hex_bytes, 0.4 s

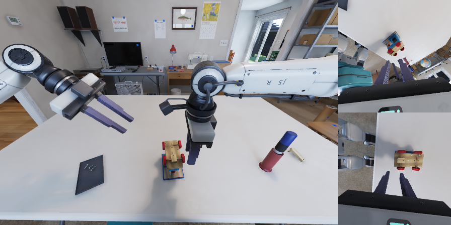R 71 325 243, -2 100 5, 0 -5 100, 37. L -139 226 283, 71 70 -1, 32 -31 90, 33. Base. Camera 492, 0 54 84, 100 0 0

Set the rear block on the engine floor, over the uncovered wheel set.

40C64A7BE73A85CA27B53800800800800800800BD3800800800
